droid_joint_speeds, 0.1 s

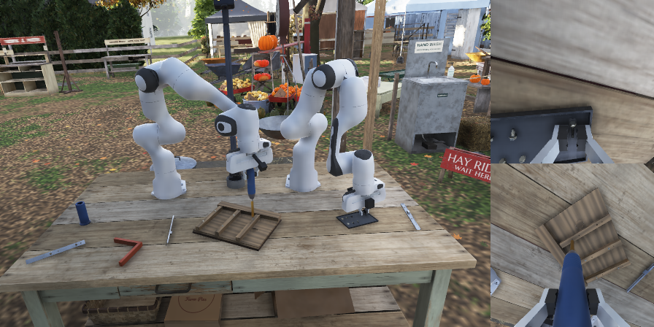R joints 5 13 47 120 -12 51 29, 421 80 247, 0 1 -100, 50 -87 0, 32. L joints -26 21 -12 155 -36 3 15, 375 575 18, -3 11 -99, -29 95 11, 9. Camera 1645 69 798, -93 -1 -38, 1 100 -5

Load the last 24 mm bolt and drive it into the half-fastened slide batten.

[0.00, 0.00, 0.00, 0.00, 0.00, 0.00, 0.00, 1.00, -0.91, 0.02, 0.81, -0.03, 0.41, 0.09, -0.58, 0.88]
